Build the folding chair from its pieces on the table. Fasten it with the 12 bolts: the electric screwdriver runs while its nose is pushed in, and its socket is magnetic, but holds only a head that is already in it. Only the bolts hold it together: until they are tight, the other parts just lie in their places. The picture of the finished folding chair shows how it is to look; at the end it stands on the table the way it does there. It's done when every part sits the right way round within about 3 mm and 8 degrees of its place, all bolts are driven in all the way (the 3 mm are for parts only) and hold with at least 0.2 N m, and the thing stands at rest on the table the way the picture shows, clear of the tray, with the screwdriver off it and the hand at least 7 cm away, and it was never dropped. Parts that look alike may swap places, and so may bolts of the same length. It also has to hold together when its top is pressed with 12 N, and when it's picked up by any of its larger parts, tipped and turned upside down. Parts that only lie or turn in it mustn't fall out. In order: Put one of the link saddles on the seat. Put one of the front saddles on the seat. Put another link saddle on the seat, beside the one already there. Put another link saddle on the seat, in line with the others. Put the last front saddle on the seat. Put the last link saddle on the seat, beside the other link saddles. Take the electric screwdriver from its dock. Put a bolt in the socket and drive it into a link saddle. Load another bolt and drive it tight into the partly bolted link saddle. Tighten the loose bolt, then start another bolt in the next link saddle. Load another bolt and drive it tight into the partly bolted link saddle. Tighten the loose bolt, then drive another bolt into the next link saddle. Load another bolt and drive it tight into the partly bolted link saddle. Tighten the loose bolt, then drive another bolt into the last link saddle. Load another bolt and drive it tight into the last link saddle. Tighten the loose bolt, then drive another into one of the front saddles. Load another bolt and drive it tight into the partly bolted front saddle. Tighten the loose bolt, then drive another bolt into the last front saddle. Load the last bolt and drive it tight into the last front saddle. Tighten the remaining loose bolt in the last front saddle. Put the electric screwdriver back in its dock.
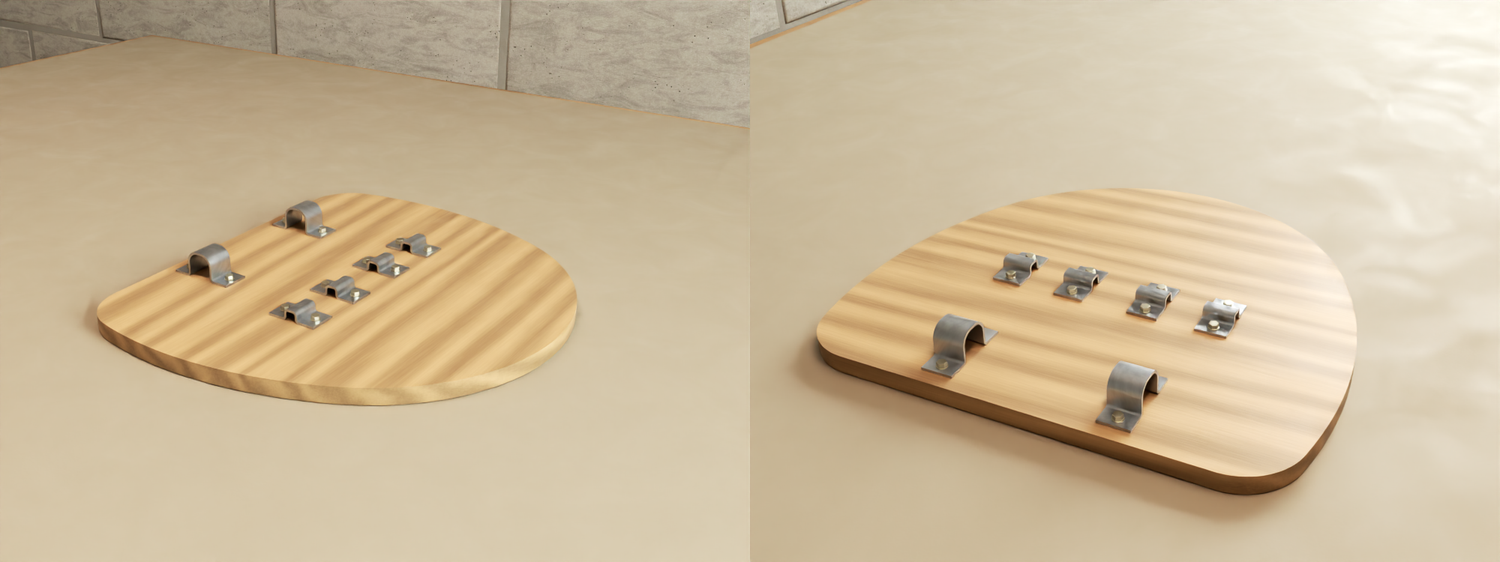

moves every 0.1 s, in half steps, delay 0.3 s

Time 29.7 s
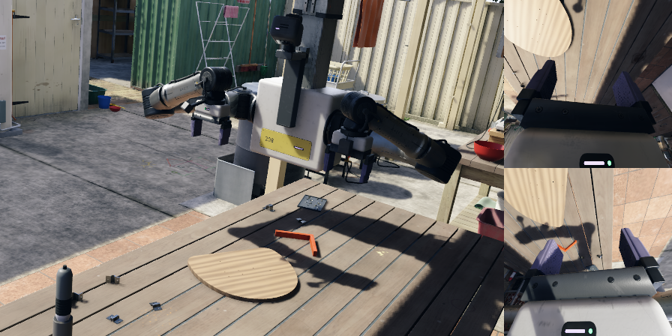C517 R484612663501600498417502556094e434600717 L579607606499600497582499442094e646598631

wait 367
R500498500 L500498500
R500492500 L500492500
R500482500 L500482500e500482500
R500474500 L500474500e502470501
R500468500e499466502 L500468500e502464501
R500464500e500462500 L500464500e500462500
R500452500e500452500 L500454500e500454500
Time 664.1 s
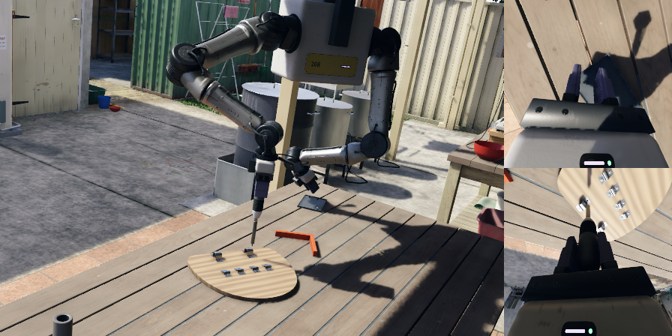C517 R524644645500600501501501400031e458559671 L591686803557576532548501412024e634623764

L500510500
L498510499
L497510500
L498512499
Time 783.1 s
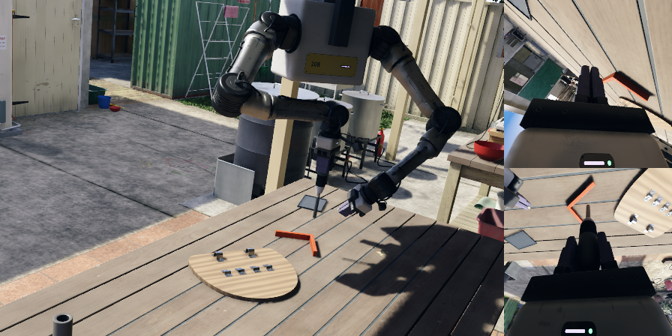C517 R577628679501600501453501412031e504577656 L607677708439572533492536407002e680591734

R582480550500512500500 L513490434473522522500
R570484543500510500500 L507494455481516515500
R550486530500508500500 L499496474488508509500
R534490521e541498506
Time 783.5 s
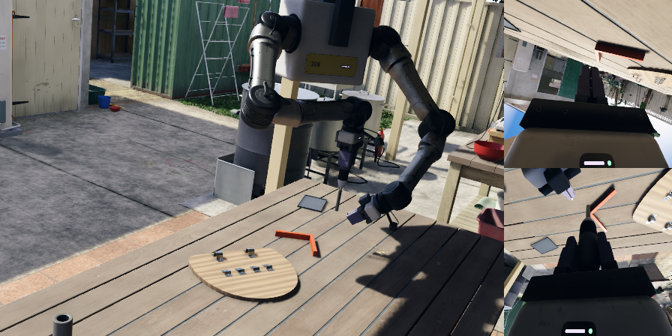C517 R597624691501600501444501417031e526582658 L609674687430564531464506407002e673594730

R519494512500502497500
hold
R500498500500500500500
hold
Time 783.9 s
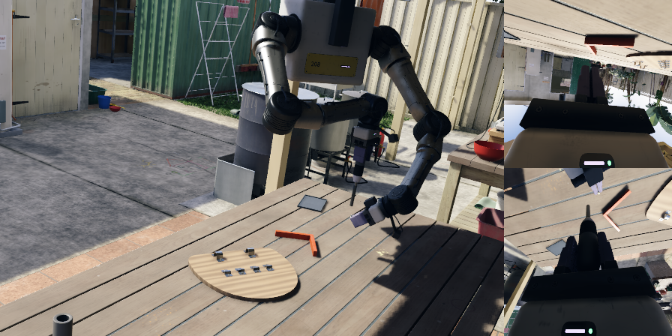C517 R607622697501600501440502420031e536583660 L610673683428563530460498409002e671594729

L501500498500502500500
hold
hold
L500500500
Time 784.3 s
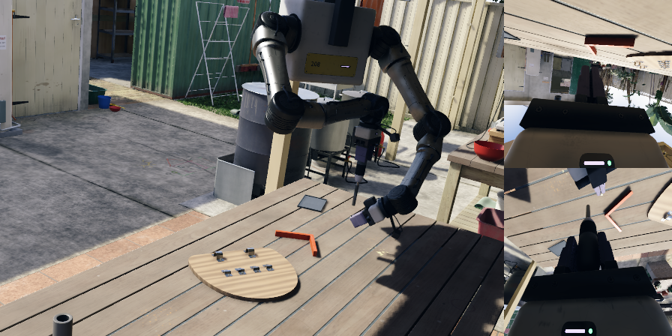C517 R607622697502600501440502420031e536583660 L610673683428563530459498409002e670594729

hold
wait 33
R499498494
R499500489
R495502476500502500500 L500500500
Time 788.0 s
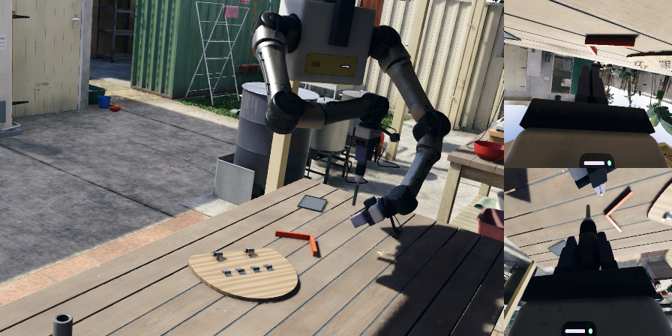C517 R607622697502600501440502420031e536583660 L610673683428563531459498409002e670594729

R491504466500504500500
R489506461500504500500
R491506463500504500500
R492508471
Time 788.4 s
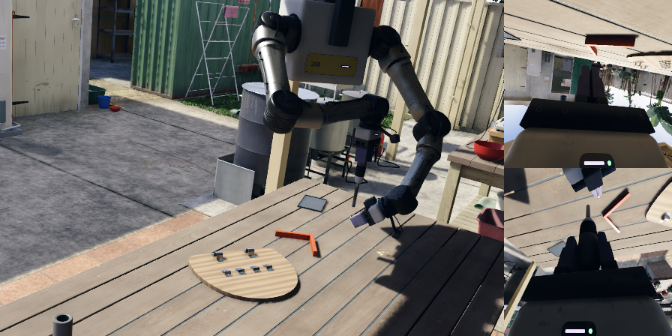C517 R606622692501600501439502421031e533582659 L610673683428563531459498409002e670594729

R495510481
R497510490
R500506497
hold
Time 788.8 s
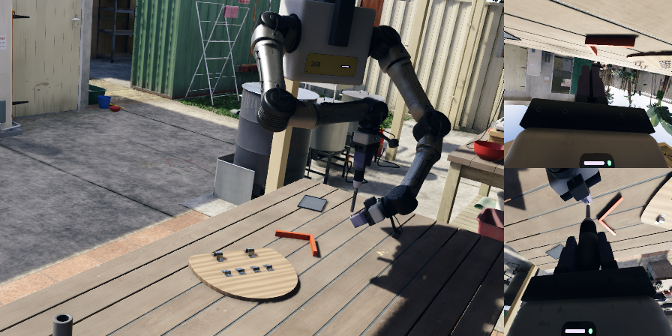C517 R604625686501600501438502422031e529582658 L610673683428563531459498409002e670594729

R502500501
hold
hold
hold
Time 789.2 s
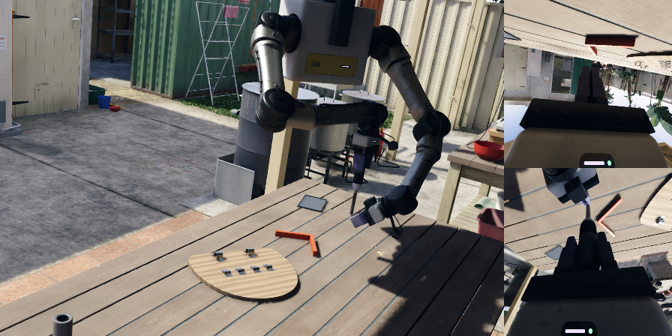C517 R604626686502600501438502422031e529582658 L610673683428563531459498409002e670594729

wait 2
R501500498
R501502498
R500502500
R500502500
R498500499
R498500499
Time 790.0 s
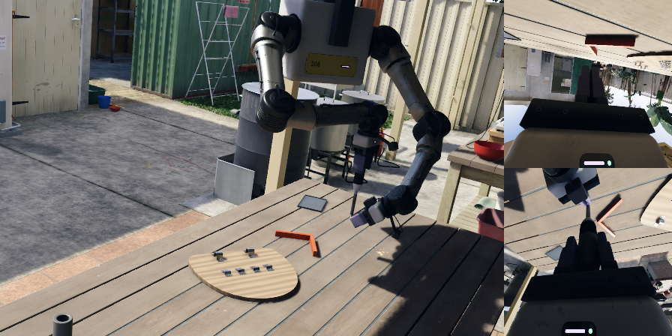C517 R604626686502600501438502422031e529582658 L610673683428563531459498409002e670594729

R500500500
hold
R499500502 L500498500
R499500502500480500500
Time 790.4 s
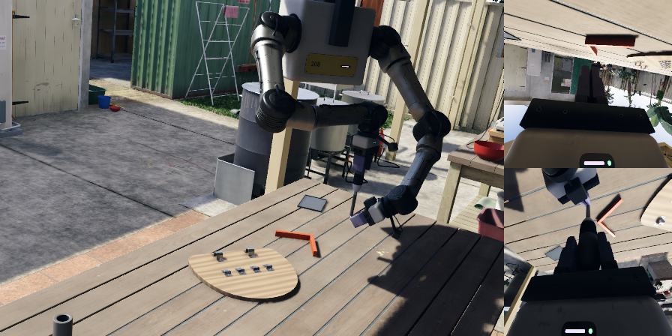C517 R604627686502600501438502422031e529582659 L610673683428563531459498409002e670594729

R500500500500458500500
R501498498499482502500 L501500498
R501498498499528502500
R500498500500556500500 L500500500500500500490
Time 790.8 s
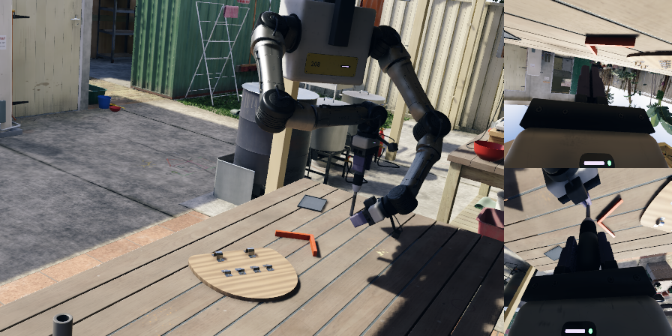C517 R604627686502600501446502416031e529581658 L609673683428563531459498409002e670594729

R499498502500558500500e497518510
R500498500500520500500
R500500500500474500500
R500500500500466500500
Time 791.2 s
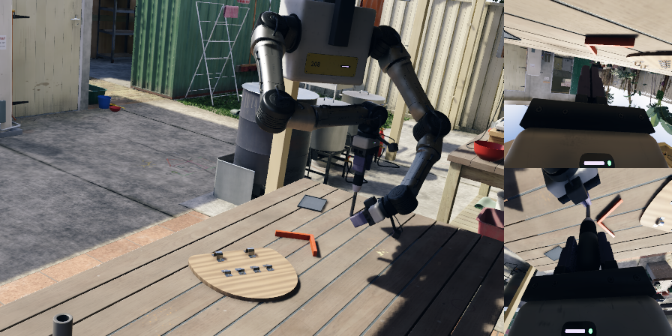C517 R604627686501600500430501429031e528584660 L609673683428563531459498409002e670594729

R498500499500482500500 L500500500
hold
hold
hold
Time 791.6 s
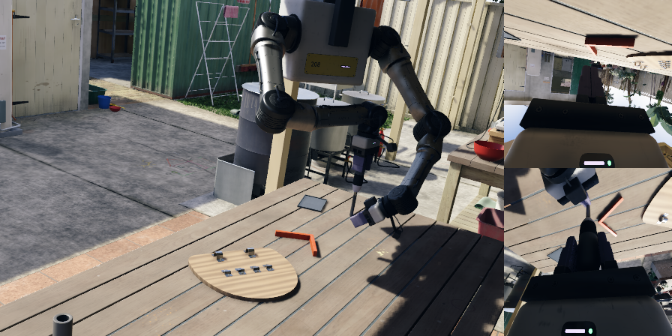C517 R604627686502600500437501422031e529583659 L610673683428563531459498409001e671594729

hold
L500498500500500500504
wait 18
L500500500500500500514
L500500500500500500510
hold
hold
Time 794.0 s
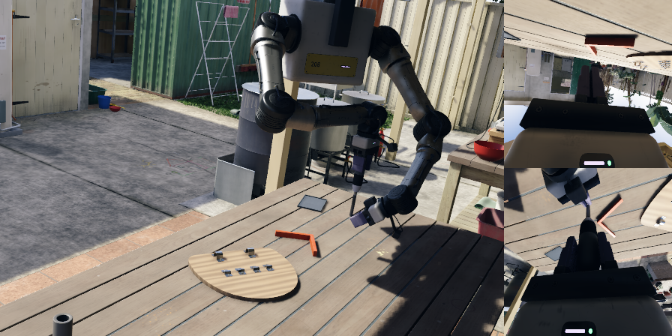C517 R604627686502600501438502422031e528583659 L610673683428563531459498409002e671594729

R502496501 L503500500
R500490500 L511502496
R497484498 L520502490
R484482491500498500500 L534500486
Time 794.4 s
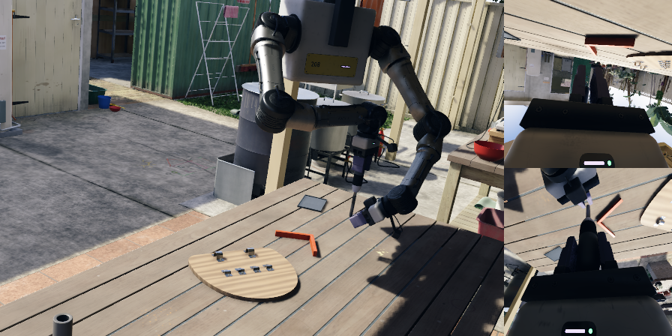C517 R604627686501600500438501422031e529583659 L610673683428563531459498409012e671594729

R470484487500496500500 L548496486500500500510e511486496
R449490478500494500500 L560484498
R431498472500490500500 L566466513
R414510464500486500500 L567450531
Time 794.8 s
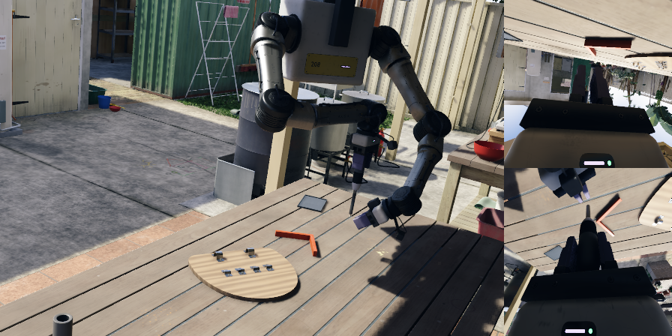C517 R602625685501600500439501421031e525581657 L615673681428563531459498409012e672593729

R406516461502486501500 L563438543
R403518459502486501500e394470500 L560434546e582452548
R403516459500486500500 L554440541
R404516457499486502500 L541456529
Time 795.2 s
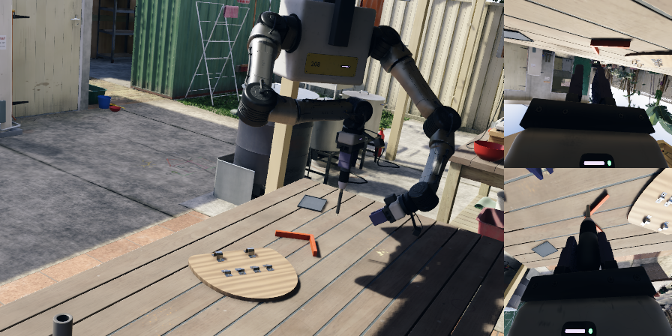C517 R586625678502600500445501416031e506577656 L629665685429563530459498409022e686586736

R404520457500486503500 L525474519
R402522457500486500500 L510488510
R398522455500486500500 L503496502
R396520455499486502500
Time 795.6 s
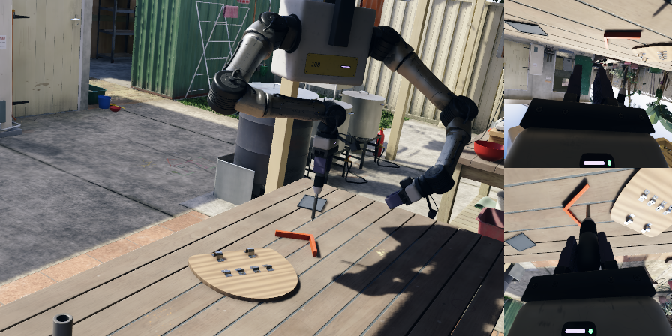C517 R565629670501600501454501411031e485571659 L639654692429563530459498409022e697579744

R397520457499484502500
R400520459500484500500
R403520459500486500500e439458534
R402516457500486500500
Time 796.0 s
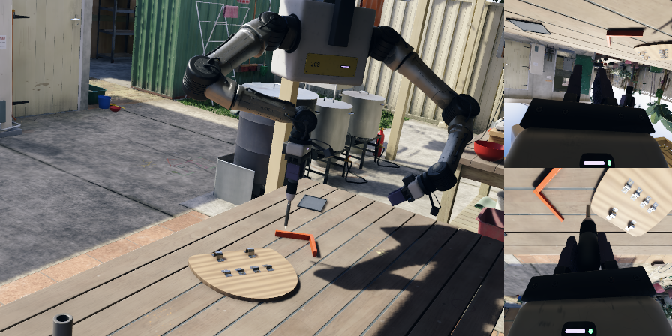C517 R544634660501600501464501407031e465563667 L640653693428563530459498409022e698579744

R402516457499486502500
R398516459500486503500
R401516462502486501500
R412516463500488500500
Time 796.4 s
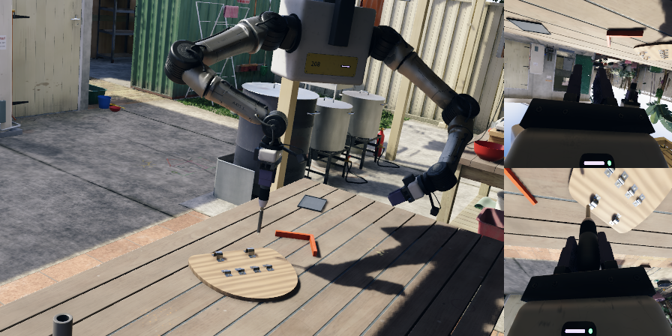C517 R522639651501600501475501403031e453555674 L640653693428563530459498409022e698579744

R429516468499490502500
R450512477499492502500
R469506484
R486502492500498500500
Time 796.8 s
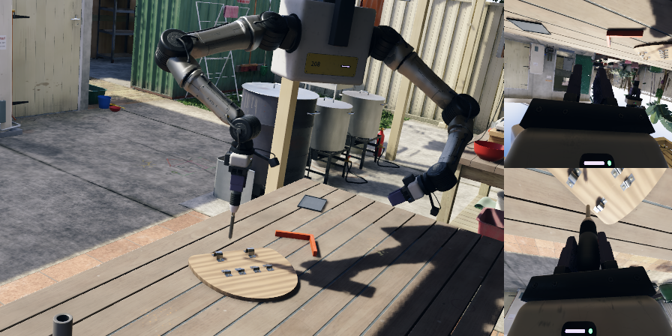C517 R502643643501600502485502401031e447550680 L640653693428563531459498409022e698579744

hold
R500498500
hold
hold
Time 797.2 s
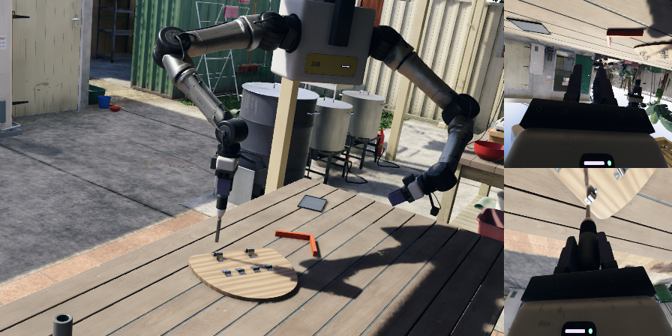C517 R497644640500600501488502401031e446550681 L640653693428563531459498409022e698579744

hold
hold
hold
hold
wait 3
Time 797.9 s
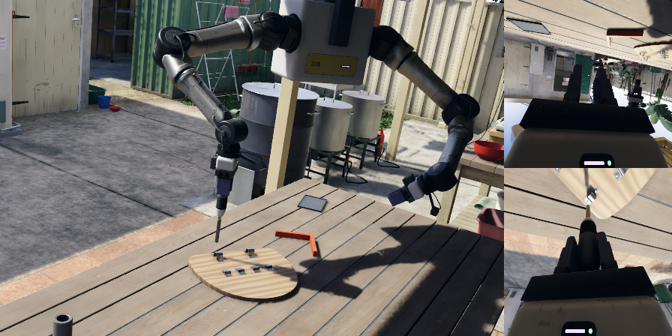C517 R497644640500600502488502401031e446550681 L640653693428563531459498409022e698579744

hold
hold
hold
hold
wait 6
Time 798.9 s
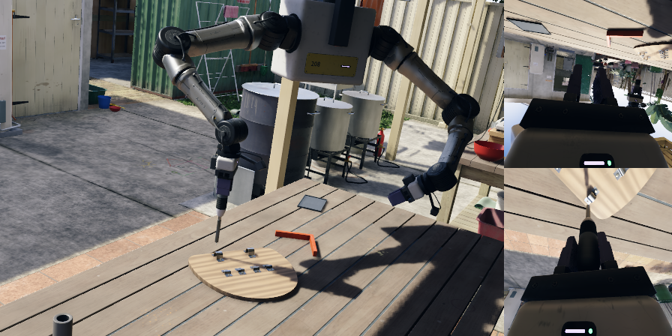C517 R497644640500600502488502401031e446550681 L640653693428563531459498409022e698579744

hold
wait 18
R500502500
R499508502
R499516502
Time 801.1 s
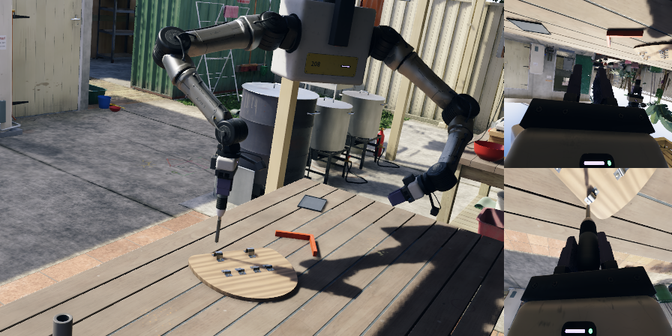C517 R497644640500600502488502401031e446550681 L640653693428563531459498409022e698579744

R500522500
R503524500
R502522501
R502516501
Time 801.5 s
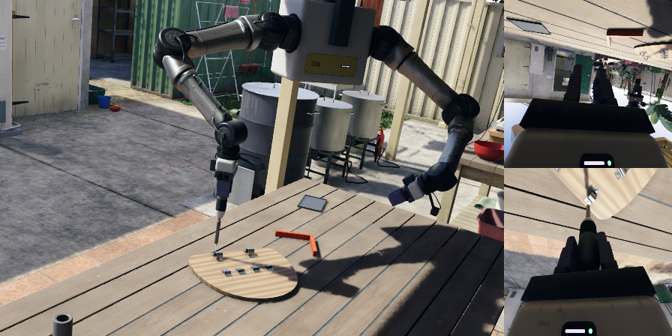C517 R497647640500600502488502401031e447552680 L640653693428563531459498409022e698579744

R500508500
R500504500
hold
R500500500
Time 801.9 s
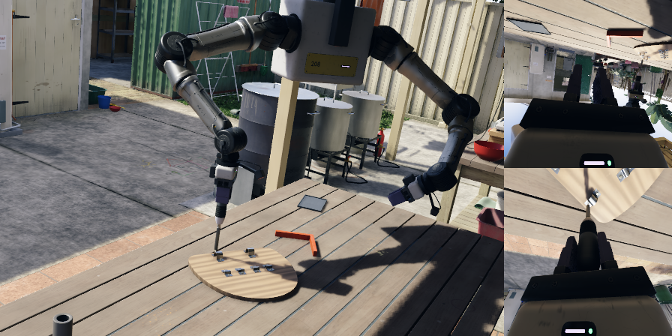C517 R497652641500600502488502401031e448554679 L640653693428563531459498409022e698579744

R501500498
R501502498
hold
R497500500
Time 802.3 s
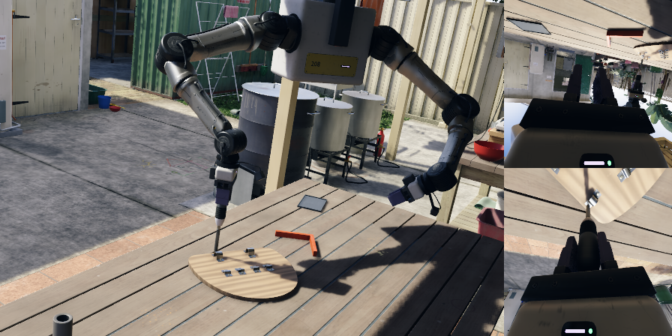C517 R497652641500600502488502401031e449554679 L640653693428563531459498409022e698579744

R497500500
R500500500
R504500501
hold
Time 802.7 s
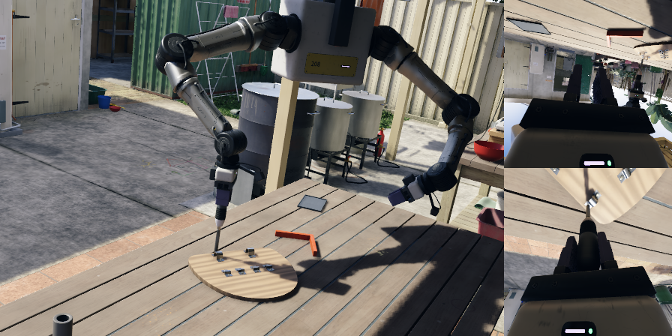C517 R497653641500600502488502401031e449554679 L640653693428563531459498409022e698579744

hold
R498500499
hold
hold
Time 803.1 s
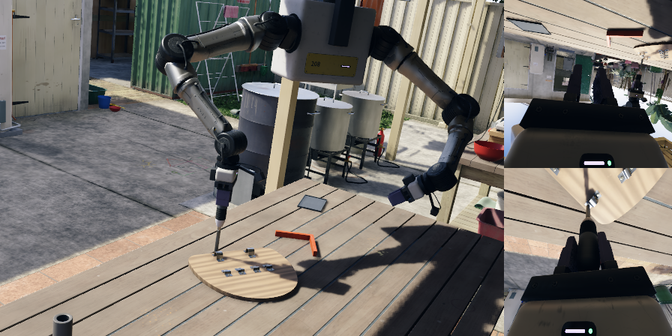C517 R497653641500600501488501401031e449555679 L640653693428563531459498409022e698579744

hold
hold
R500498500
hold
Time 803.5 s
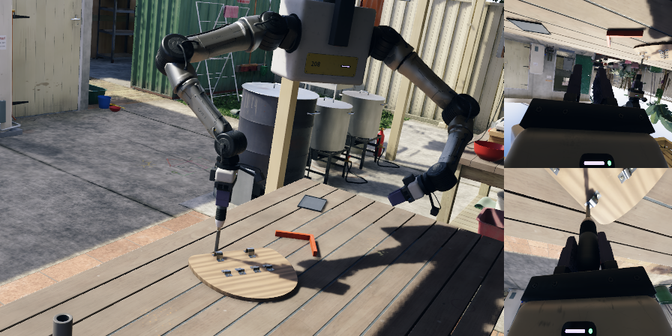C517 R497653641500600501488501401031e449555679 L640653693428563531459498409022e698579744

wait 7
R500500500
R498504499
R498506499
R500508500
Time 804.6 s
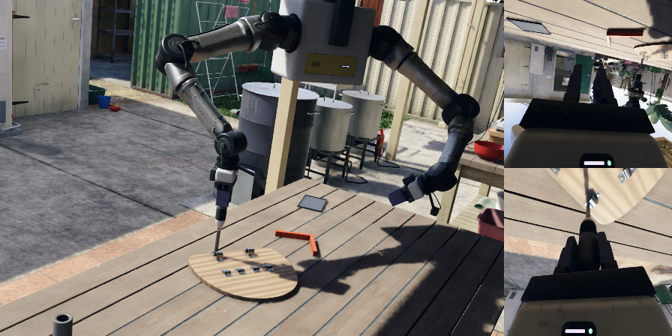C517 R497654641500600501488501401031e449555679 L640653693428563531459498409022e698579744

R500510500
R500510500
R499508502
R500508503
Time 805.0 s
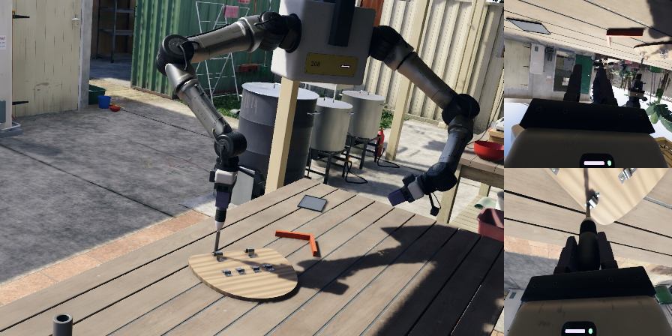C517 R497655641500600502488502401031e450555679 L640653693428563531459498409022e698579744

hold
hold
R499508502
hold
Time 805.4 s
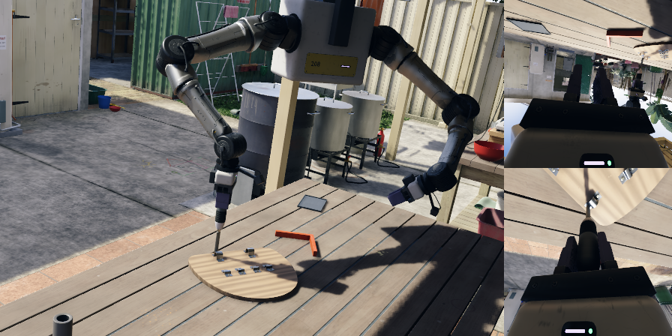C517 R497655641500600502488502401031e450556678 L640653693428563531459498409022e698579744

hold
hold
R500508500
hold
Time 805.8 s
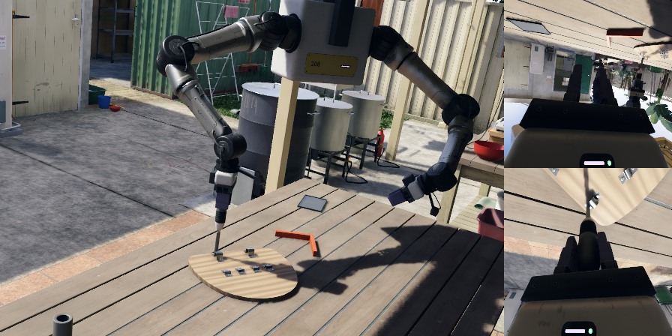C517 R497655641500600502488502401031e450556678 L640653693428563531459498409022e698579744

hold
hold
hold
R500508503
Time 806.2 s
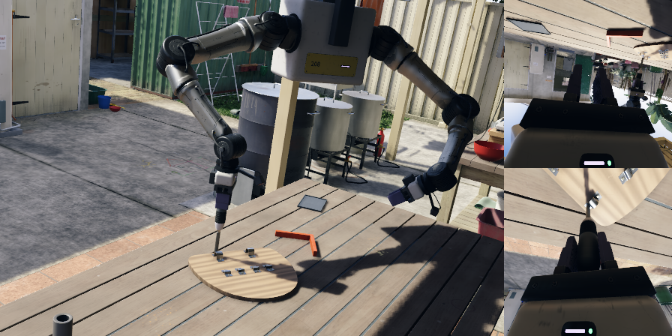C517 R497656640500600502488502401031e450556678 L640653693428563531459498409022e698579744

hold
hold
hold
R499508502
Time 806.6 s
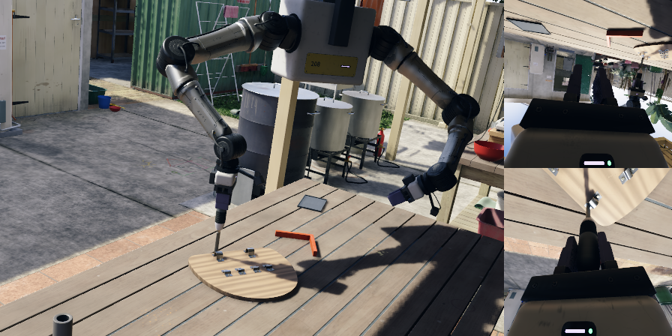C517 R497656641500600502488502401031e450556678 L640653693428563531459498409022e698579744

hold
hold
R500508500
hold
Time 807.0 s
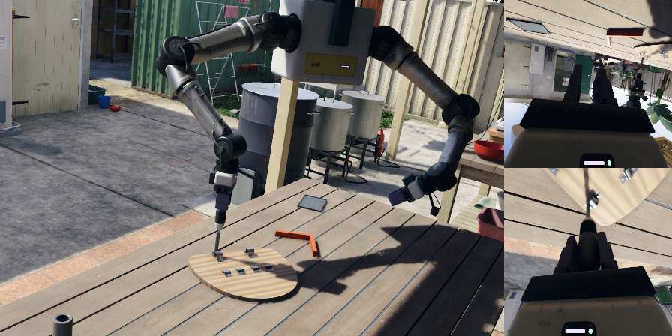C517 R497656640500600502488502401031e450556678 L640653693428563531459498409022e698579744

hold
hold
hold
hold
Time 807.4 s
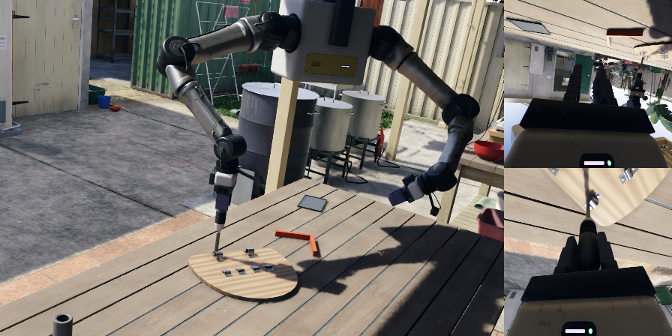C517 R497656640500600502488502401031e450556678 L640653693428563531459498409022e698579744

hold
hold
hold
hold
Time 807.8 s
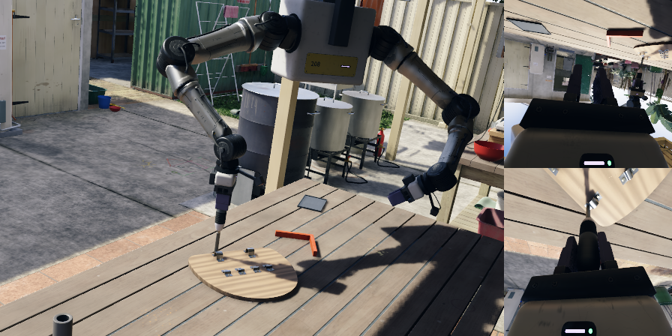C517 R497656640500600502488502401031e450556678 L640653693428563531459498409022e698579744

hold
R499500502
R498468499
R495438496
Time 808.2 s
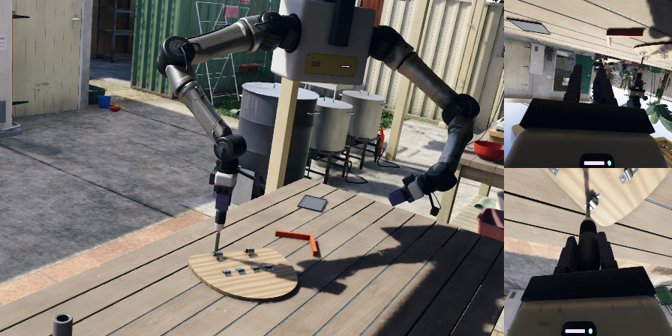C517 R497656640500600502488502401031e450556678 L640653693428563531459498409022e698579744

R495436496
R501460496
R513484487e506494489
R518496473
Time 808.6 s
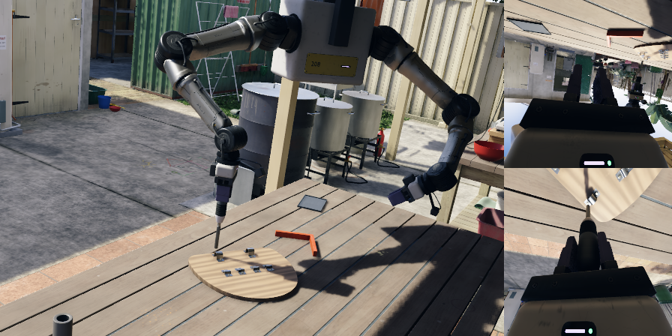C517 R496646640500600501488501401031e447551680 L640653693428563531459498409022e698579744

R520506465
R517514468
R513520480
R506522489
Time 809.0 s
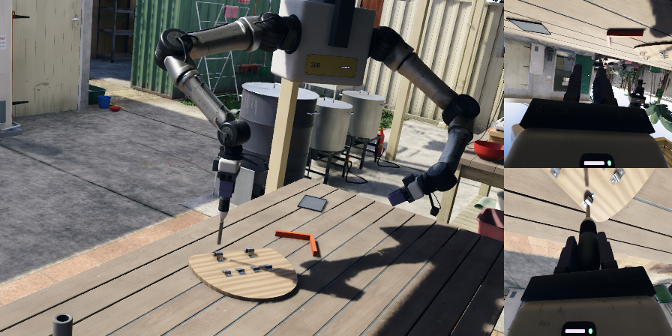C517 R500645635500600502488502401031e449552677 L640653693428563531459498409022e698579744

R501522496
R498518499
R500514500
R500512500
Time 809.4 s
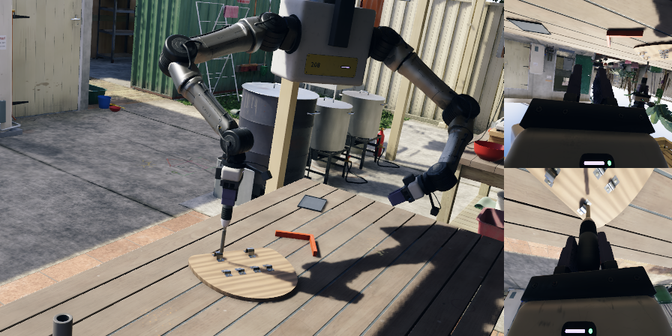C517 R501650632500600502488502401031e453555675 L640653693428563531459498409022e698579744

R500508500
hold
hold
hold
